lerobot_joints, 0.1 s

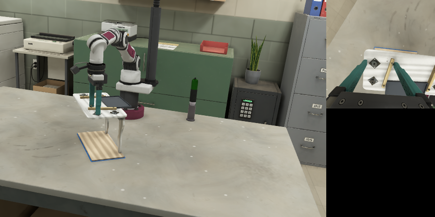R joints -1 54 40 -33 105 -158, 541 10 211, 0 -1 -100, -81 -59 1, 80. Camera 1778 473 669, -94 -15 -32, -19 98 9
{"j1.pos": -1.1, "j2.pos": 54.1, "j3.pos": 39.6, "j4.pos": -32.9, "j5.pos": 104.6, "j6.pos": -157.9, "grip.pos": 100}

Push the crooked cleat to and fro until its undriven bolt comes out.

{"j1.pos": -1.1, "j2.pos": 53.9, "j3.pos": 41.1, "j4.pos": -32.0, "j5.pos": 102.7, "j6.pos": -157.0, "grip.pos": 100}
